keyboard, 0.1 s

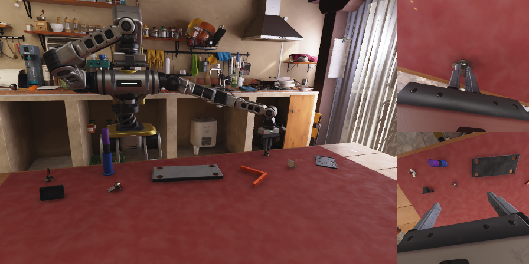R -252 110 939, 0 100 0, 95 0 30, 110. L 398 473 1287, 2 100 -1, -92 1 -40, 12. Base. Camera 1274, 1 29 96, 100 -3 0

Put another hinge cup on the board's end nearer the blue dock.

R> f1 L> r1 x12
